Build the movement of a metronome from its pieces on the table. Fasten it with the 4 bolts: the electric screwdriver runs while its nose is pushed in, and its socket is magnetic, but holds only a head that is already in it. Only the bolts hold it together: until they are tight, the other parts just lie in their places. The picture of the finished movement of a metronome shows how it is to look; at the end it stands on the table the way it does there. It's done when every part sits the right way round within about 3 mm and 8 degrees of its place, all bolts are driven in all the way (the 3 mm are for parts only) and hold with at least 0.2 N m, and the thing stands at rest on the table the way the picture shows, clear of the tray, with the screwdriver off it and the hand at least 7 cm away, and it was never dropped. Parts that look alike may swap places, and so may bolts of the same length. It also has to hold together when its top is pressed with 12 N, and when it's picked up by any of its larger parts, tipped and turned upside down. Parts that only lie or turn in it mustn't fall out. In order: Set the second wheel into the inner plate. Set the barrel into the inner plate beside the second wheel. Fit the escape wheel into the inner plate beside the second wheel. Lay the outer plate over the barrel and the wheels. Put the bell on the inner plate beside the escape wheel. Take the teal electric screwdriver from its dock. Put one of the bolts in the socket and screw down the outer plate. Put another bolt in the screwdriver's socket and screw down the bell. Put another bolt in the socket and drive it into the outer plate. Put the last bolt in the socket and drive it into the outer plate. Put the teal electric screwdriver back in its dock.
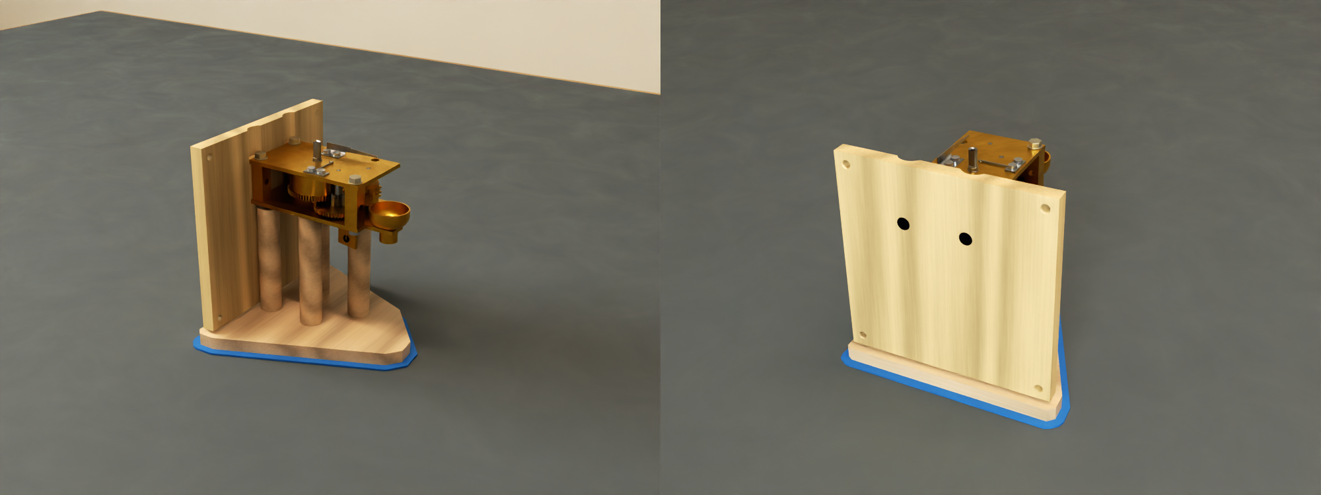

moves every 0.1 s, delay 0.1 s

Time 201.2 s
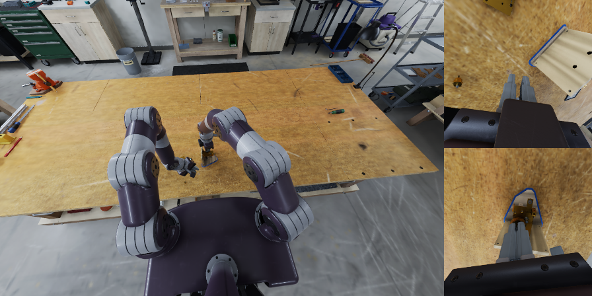C557 R478696370496600507535508407003e506588325 L461710343537590523569457558012e440588328

R502499498
R502499498
hold
hold
hold
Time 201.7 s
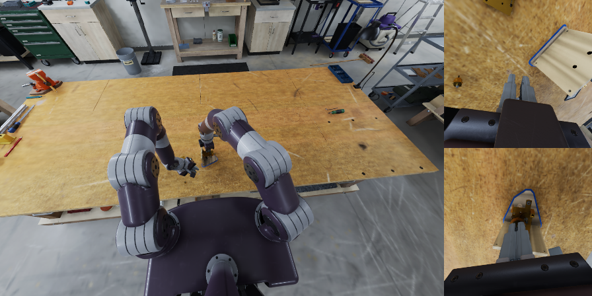C557 R479696370496600507535508407003e506588325 L461710343537590523569457558012e440588328

hold
hold
hold
hold
hold
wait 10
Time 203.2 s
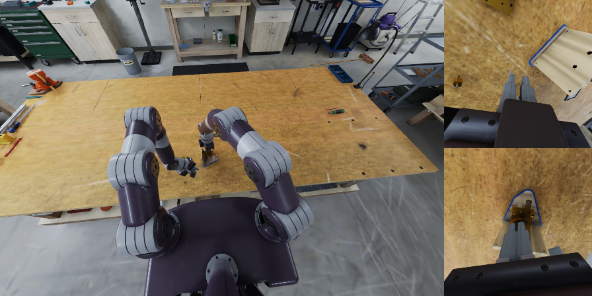C557 R479696370496600507535508407003e506588325 L461709343537590523569457558012e440588328

hold
hold
hold
hold
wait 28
R500499500
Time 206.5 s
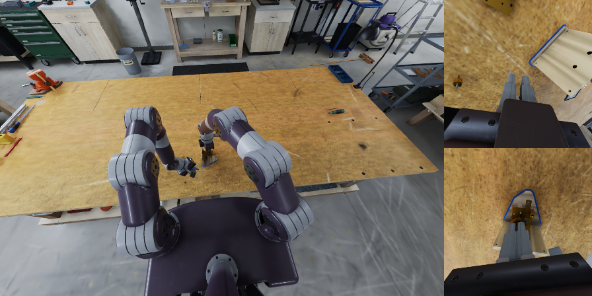C557 R479696370496600507535508407003e506588325 L461709343537590523569457558012e440588328

R499499501500499500500
R499499502500506500500
R501499503500520500500
R504499503500531500500
R506499503500535500500
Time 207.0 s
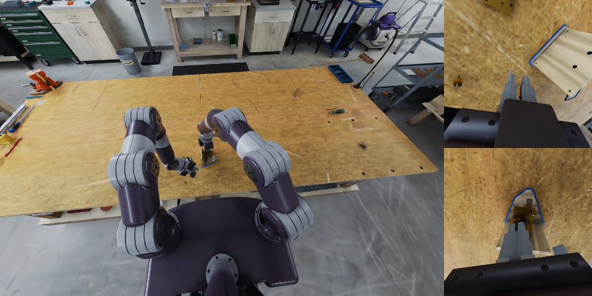C557 R479696371497600508524508403003e506589325 L461709343537590523569457558012e440588328

R505499502501529500500
R503499500501515499500
R502499497
R501499496500500500500
hold
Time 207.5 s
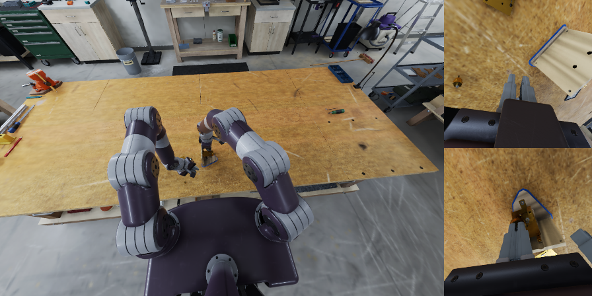C557 R480697372501600509485509402003e506589325 L461709343537590523569457558012e440588328

R501499498
hold
hold
hold
hold
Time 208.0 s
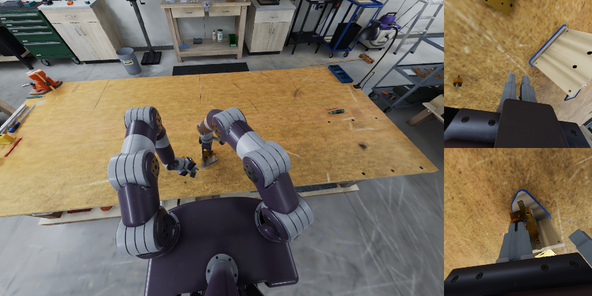C557 R481697371500600509485509401003e506589325 L461709343537590523569457558012e440588328

hold
hold
hold
hold
hold
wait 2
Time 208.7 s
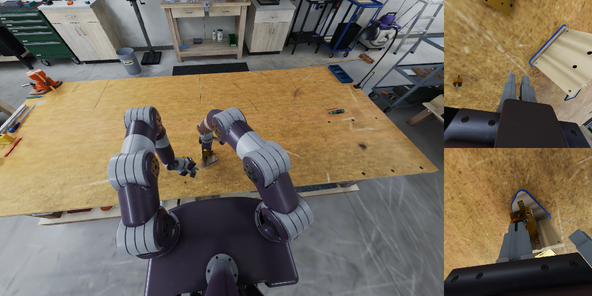C557 R481697371500600509485509401003e506589325 L461709343537590523569457558012e440588328

hold
hold
hold
hold
hold
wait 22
